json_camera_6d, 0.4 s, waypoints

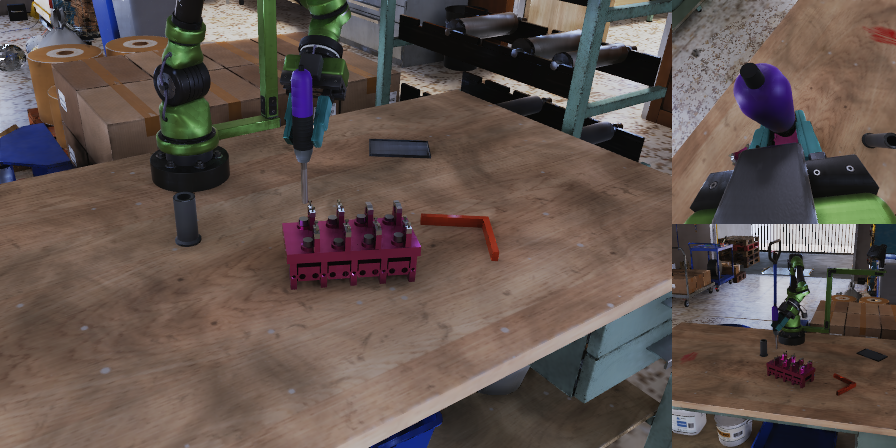R -49 -134 992, -18 96 -22, -97 -13 20, 33. Camera 631, 2 -87 -49
{"arm": {"position": [-0.049, -0.134, 0.992], "rotation": [-0.166, -0.250, -0.954, -0.970, -0.132, 0.204], "gripper": 0.033}}

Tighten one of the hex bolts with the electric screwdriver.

{"arm": {"position": [-0.034, -0.123, 0.994], "rotation": [-0.072, -0.276, -0.959, -0.992, -0.080, 0.097], "gripper": 0.000}}
